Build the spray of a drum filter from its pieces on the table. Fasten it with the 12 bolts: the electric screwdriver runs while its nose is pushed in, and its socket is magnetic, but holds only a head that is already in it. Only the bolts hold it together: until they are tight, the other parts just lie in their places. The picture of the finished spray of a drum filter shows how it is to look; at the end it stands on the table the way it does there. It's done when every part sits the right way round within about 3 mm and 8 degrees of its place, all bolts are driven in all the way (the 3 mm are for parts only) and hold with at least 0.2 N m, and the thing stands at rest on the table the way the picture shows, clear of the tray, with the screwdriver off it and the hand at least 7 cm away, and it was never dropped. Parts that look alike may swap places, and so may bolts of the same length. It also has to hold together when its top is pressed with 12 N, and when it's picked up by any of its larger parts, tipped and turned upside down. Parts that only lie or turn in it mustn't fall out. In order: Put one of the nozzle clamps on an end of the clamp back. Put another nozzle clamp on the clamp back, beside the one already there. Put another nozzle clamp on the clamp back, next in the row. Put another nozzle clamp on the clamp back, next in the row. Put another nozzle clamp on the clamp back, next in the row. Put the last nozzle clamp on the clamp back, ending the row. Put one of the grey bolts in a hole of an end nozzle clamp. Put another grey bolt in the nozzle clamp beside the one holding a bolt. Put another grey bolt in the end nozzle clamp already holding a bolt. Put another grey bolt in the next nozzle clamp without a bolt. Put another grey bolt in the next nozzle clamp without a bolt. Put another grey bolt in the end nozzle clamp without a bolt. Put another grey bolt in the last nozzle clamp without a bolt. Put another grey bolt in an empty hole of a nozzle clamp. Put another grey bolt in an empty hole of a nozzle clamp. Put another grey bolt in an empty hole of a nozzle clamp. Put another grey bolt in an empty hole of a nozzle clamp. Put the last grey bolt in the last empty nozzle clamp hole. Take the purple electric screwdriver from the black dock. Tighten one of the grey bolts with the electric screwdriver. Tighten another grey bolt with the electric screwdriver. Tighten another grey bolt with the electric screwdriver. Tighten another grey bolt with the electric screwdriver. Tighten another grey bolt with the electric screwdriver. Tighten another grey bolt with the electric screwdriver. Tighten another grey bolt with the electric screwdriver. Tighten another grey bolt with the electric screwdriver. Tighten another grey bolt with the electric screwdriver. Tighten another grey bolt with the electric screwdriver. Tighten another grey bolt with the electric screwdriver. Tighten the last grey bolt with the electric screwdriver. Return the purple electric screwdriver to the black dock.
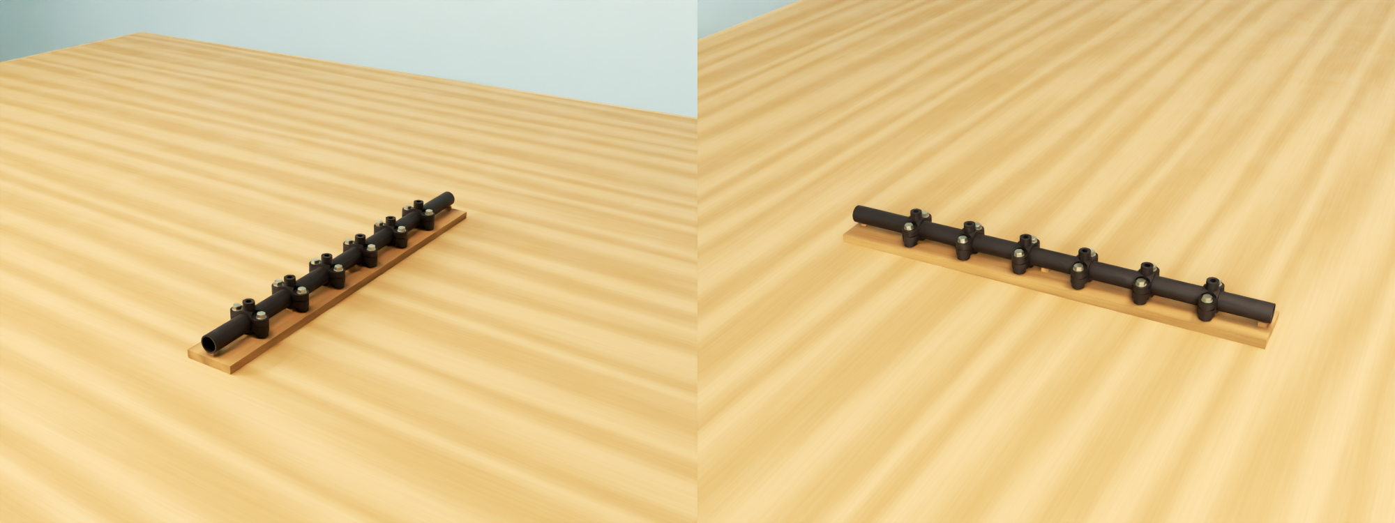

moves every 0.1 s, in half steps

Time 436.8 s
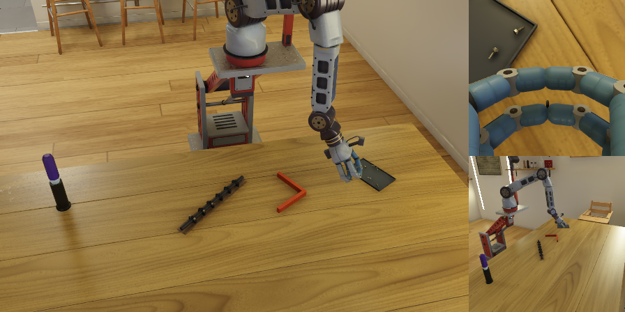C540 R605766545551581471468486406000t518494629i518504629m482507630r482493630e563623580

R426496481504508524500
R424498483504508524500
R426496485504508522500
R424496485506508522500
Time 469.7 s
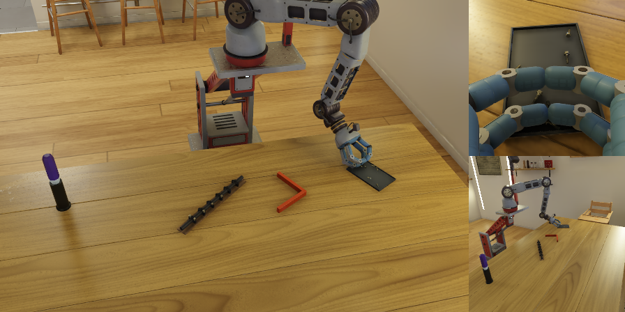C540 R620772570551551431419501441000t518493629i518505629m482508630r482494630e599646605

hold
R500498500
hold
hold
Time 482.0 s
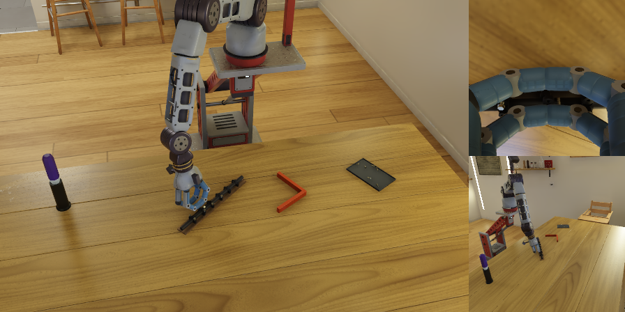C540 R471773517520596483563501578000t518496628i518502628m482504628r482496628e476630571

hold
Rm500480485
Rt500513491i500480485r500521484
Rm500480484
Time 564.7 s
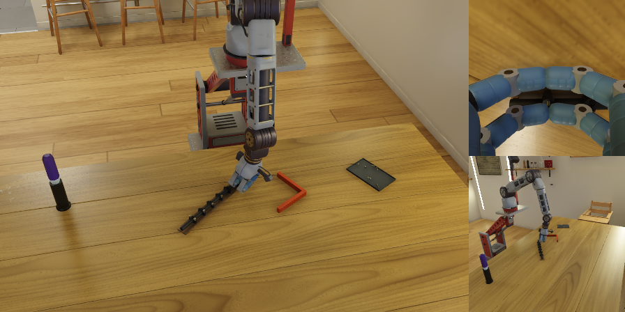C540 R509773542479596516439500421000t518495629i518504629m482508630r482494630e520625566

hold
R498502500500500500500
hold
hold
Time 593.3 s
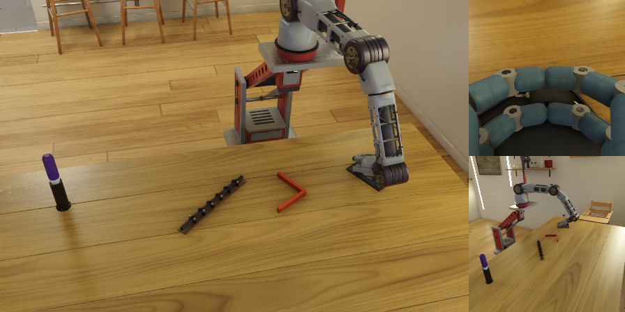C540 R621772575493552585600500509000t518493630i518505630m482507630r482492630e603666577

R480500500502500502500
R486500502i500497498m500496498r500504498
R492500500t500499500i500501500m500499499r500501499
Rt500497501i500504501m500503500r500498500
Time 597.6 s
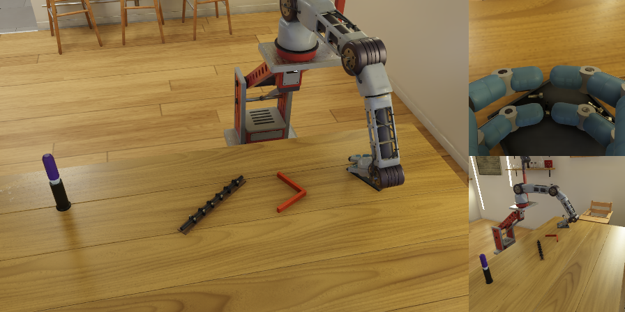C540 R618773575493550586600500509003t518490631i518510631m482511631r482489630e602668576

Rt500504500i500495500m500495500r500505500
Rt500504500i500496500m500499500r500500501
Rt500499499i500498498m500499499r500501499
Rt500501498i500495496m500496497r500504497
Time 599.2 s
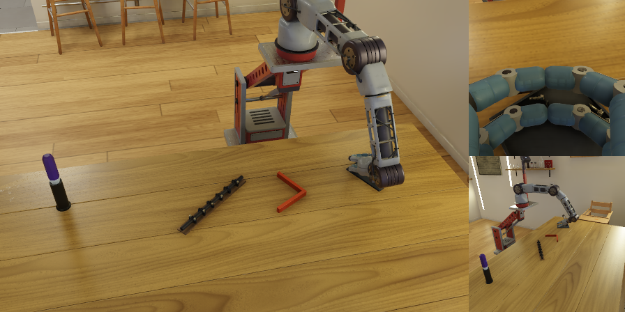C540 R618772575492550586600500509000t518493630i518505630m482507630r482493630e602667576

hold
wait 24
Rt500505497i500491495m500491495r500509495
R498494500500502502500t500509494i500486490m500486491r500514491
R494490500498502504500t500510493i500484489m500484489r500516489
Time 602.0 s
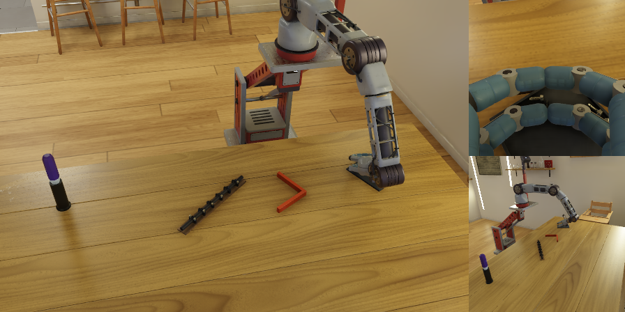C540 R618771575493550586600501508000t518494629i518504629m482507630r482493630e601667576

R482484496496506508500t500510493
R470480490494510516500
R450478483490518526500
R436482481485522534500
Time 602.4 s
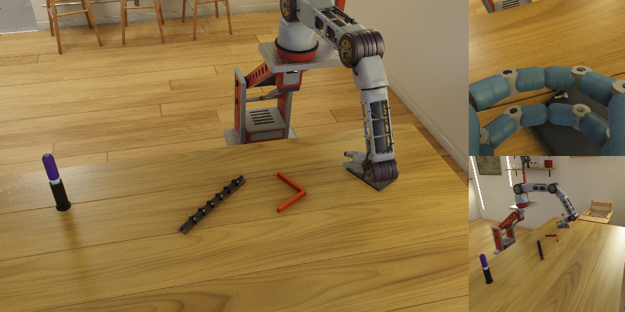C540 R611768573493554584599514498000t518494629i518504629m482507630r482493630e598660575

R426486479483526538500
R426492477481528540500
R424494477479528540500
R422494477479530540500
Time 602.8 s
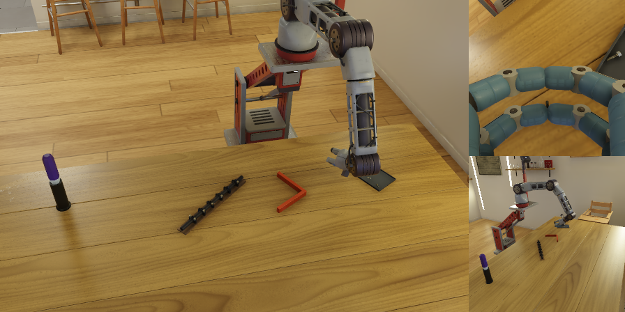C540 R596766568494563577589539476000t518494629i518504629m482507630r482493630e588651573

R422492475479530538500
R420494473479532538500
R420494471479532536500
R420498471479534536500
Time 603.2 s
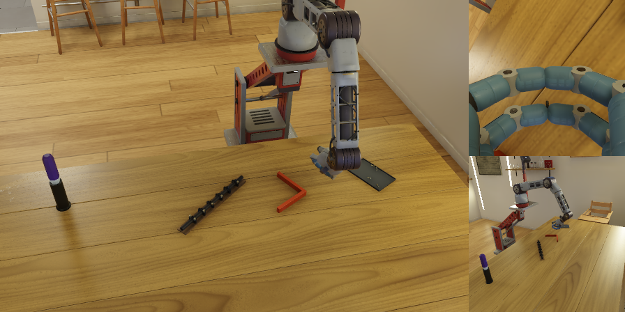C540 R579766562493571570569554451000t518494629i518504629m482507630r482493630e578644572

R420498471477534534500
R418500473477534534500
R416498471477534534500
R416500471477536532500
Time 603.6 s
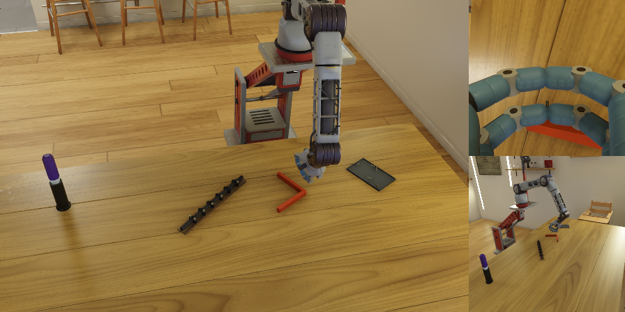C540 R563766556492580560540558429000t518494629i518504629m482507630r482493630e568639572

R414500471476536530500
R412502471476536530500
R414502471476538530500
R416498469474538528500
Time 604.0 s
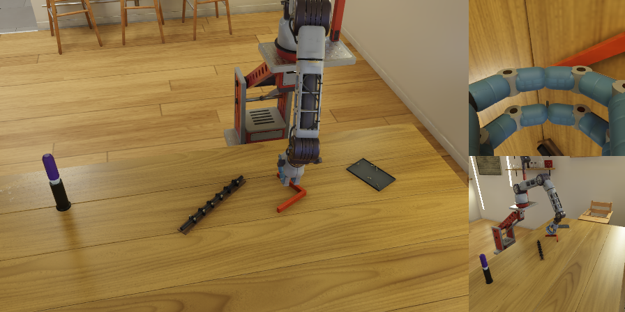C540 R545766549490587548508549413000t518494629i518504629m482507630r482493630e557635574

R417498469474538526500
R415500469474540524500
R415502469474540524500
R415502469474540524500
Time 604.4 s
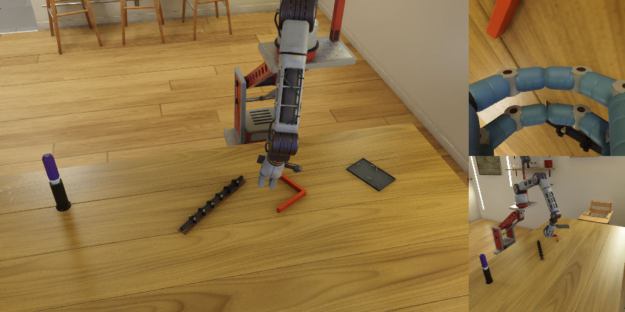C540 R528766542486593535476532408000t518494629i518504629m482507630r482493630e547633575

R412502469472540522500
R410504471472540520500
R412506473474538518500
R420512475476534516500
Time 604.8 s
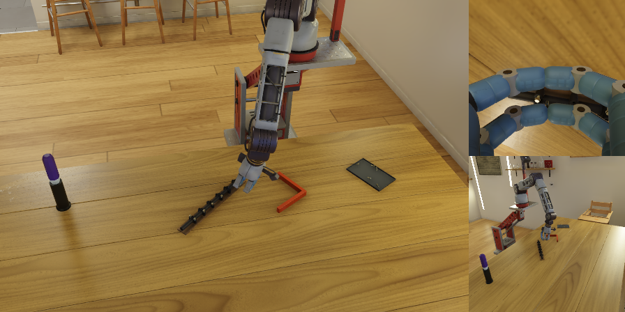C540 R510768536482596523448511415000t518494629i518504629m482507630r482493630e538632578

R436512479480528514500
R456514485484520510500
R478514490
R490512496496504502500
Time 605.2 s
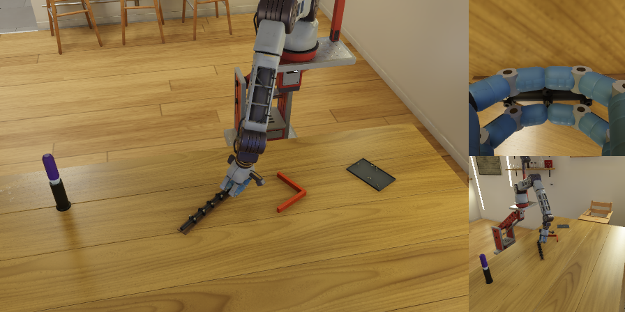C540 R502770533480597516438500421000t518494629i518504629m482507630r482493630e533635578

R498506498
hold
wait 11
Rt500511493i500483488m500482488r500517488
R502504500t500513490i500480484m500479484r500521484
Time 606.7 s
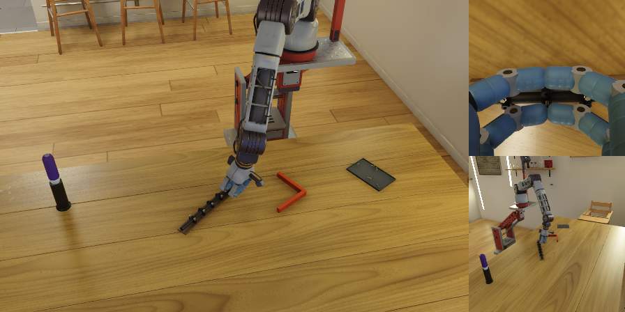C540 R502771533479597516438500422000t518494629i518504629m482507630r482493630e533635578

R504508502t500514490i500479483m500478483r500522483
R504510502
R502508502
hold
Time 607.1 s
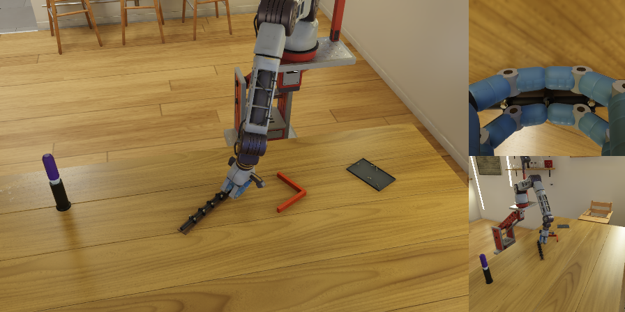C540 R502773533479597516438500422000t518494629i518504629m482507630r482493630e533636578

R500504500
hold
R498502500
R498502502
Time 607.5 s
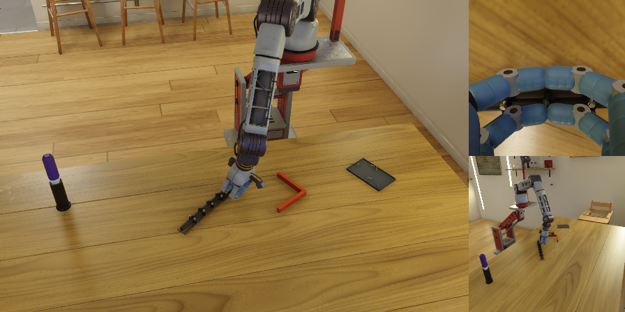C540 R502773533479597516438500422000t518494629i518504629m482507630r482493630e533637578

R498502502500498500500
hold
R498500500500504500500
hold
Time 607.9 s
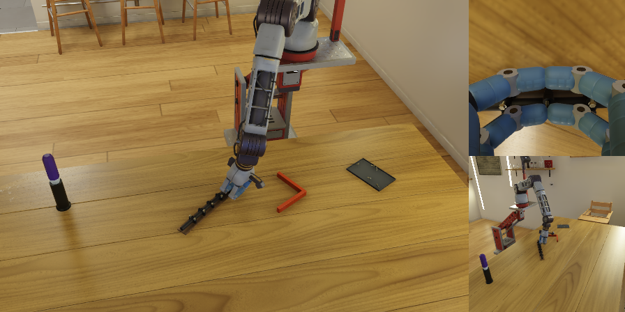C540 R502773533480597516437500422000t518494629i518504629m482507630r482493630e533637578

R498502500500498500500
hold
R500502500500502500500
R500500500500500500500
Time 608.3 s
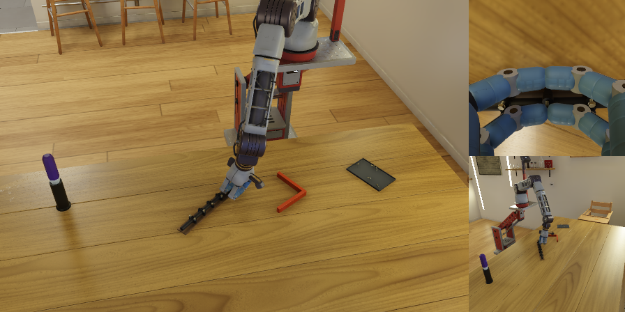C540 R502773533479597516437499422000t518494629i518504629m482507630r482493630e532637578

hold
hold
hold
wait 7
R500500500500498500500t500512491i500481485m500480485r500520485
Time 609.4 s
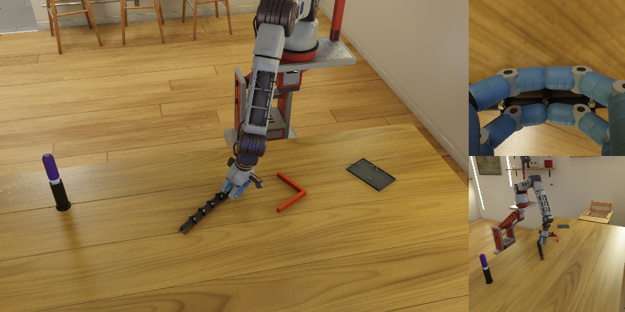C540 R502773533479597516438500421000t518494629i518504629m482507630r482493630e533637578

R500498500500496500500t500511492i500482486m500481486r500519486
R500494500500498500500i500482487m500482487r500518487
R502490496500502500500t500510493i500483488
R504490496m500483488r500517488
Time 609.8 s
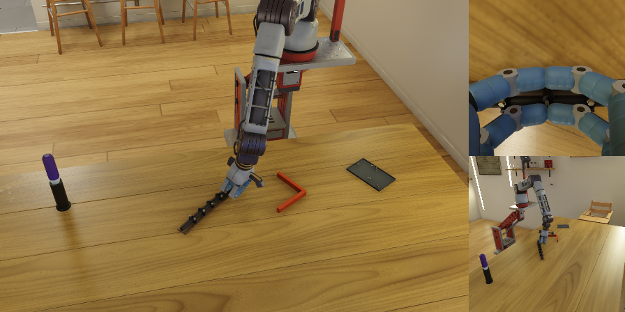C540 R502772533479597516439500421000t518494629i518504629m482507630r482493630e533636578

Ri500484488
R502496500
Ri500484488
Ri500484489
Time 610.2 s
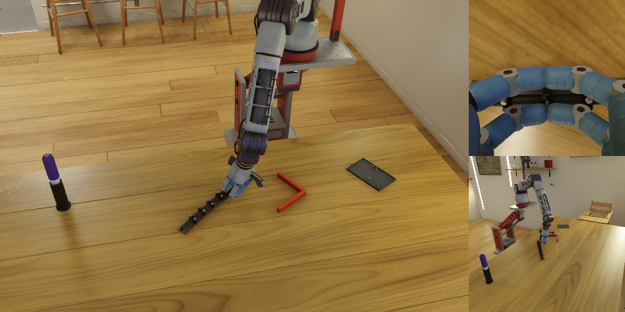C540 R502771533479597516439500421000t518494629i518504629m482507630r482493630e533635578

Rr500516489
hold
Rm500484489
Rt500509494
Ri500485489
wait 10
R500502500t500513491i500480485m500479485r500521485
R498506498500502500500t500513490i500479483m500478483r500522483
R498508498
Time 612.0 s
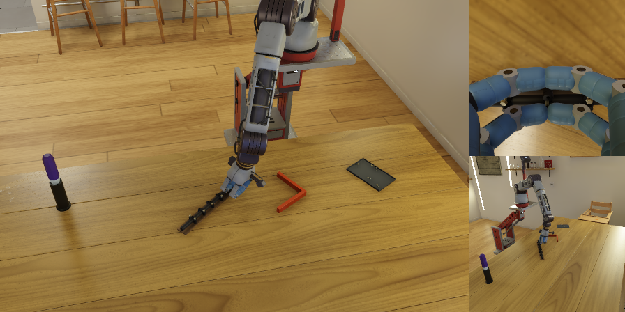C540 R502772533479597516438500421000t518494629i518504629m482507630r482493630e533636578

Rt500513490
R500504502
hold
R500504502
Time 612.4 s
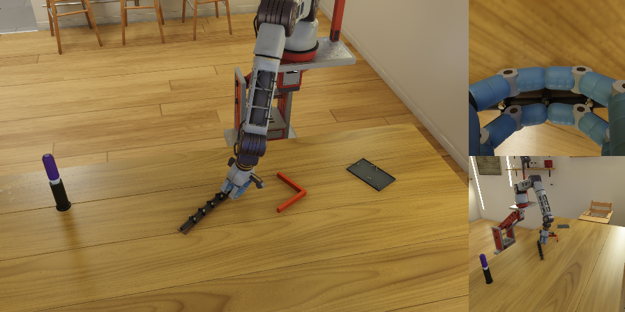C540 R502773533479597516438500422000t518494629i518504629m482507630r482493630e533637578

hold
hold
R500502502500496500500
R500502500500498500500
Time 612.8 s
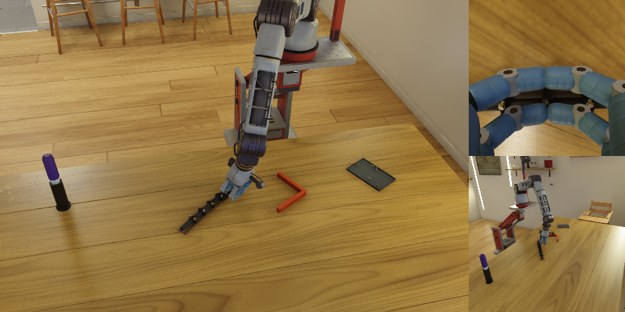C540 R502773533479597516439500421000t518494629i518504629m482507630r482493630e533637578

R500500500500504500500
hold
R500500502500498500500
R500502500
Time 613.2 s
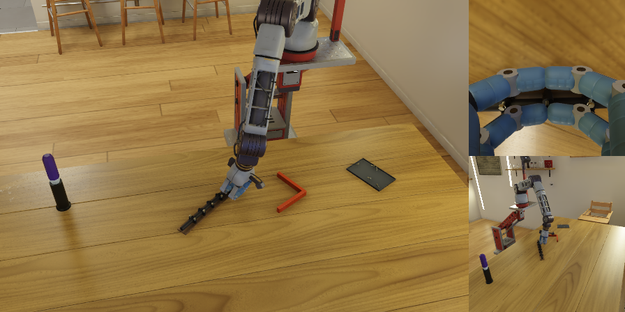C540 R502773533479597516438500422000t518494629i518504629m482507630r482493630e533637578

R500502500500502500500
R498502500
Ri500480484
R500500500
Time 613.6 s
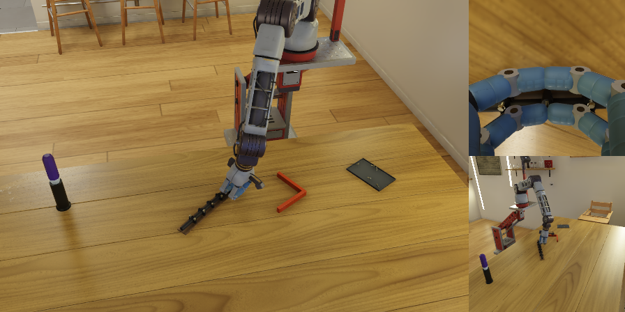C540 R502773533479597516437500422000t518495629i518503629m482507630r482493630e533637578

hold
hold
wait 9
R500500500500498500500
R500500500500496500500
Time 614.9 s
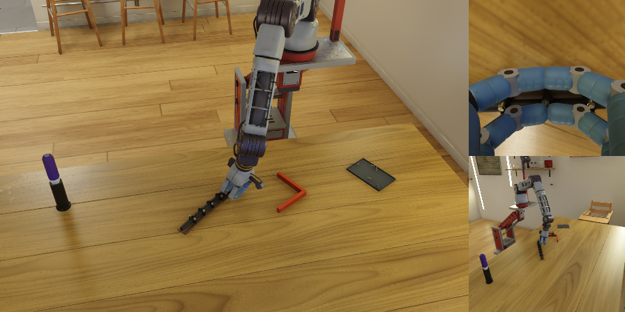C540 R502773533479597516438500422000t518495629i518503629m482507630r482493630e533637578

R500500500500500500500
R500500500500506500500
R500500500500504500500
R500500500500496500500
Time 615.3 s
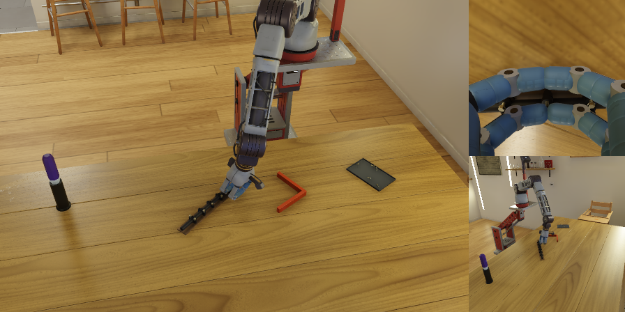C540 R502773533480597516436500423000t518495629i518503629m482507630r482493630e533637578

R498500500500496500500
R498502500500504500500
R500502500500504500500
R500502500500496500500
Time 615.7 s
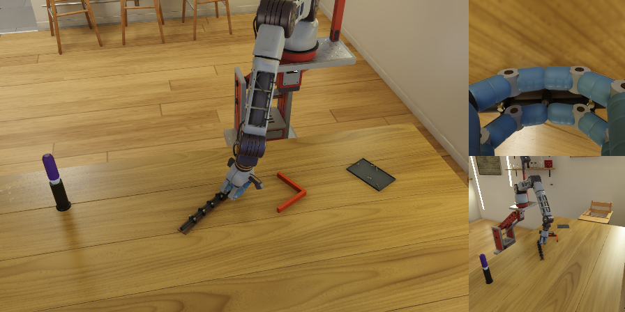C540 R502773533480597516436500423000t518495629i518503629m482507630r482493630e532638578

R500502500
R500502500500500500500
hold
hold
